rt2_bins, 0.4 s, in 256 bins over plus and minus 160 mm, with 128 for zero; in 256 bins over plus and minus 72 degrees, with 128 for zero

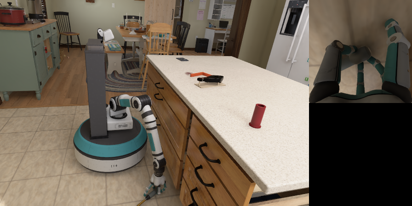R 283 -506 23, 0 0 -100, 52 -85 0, 35, tips 0 -26 143, 89 -29 145, 15 21 144, -15 20 143, -89 -29 145. Base. Camera -65 -1516 1184, 25 88 -41, 97 -24 6

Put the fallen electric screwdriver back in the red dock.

0 127 128 130 129 127 128 222 128 128 128 128 128 128 128 128 128 126 128 129 128 128 128 128 128 128
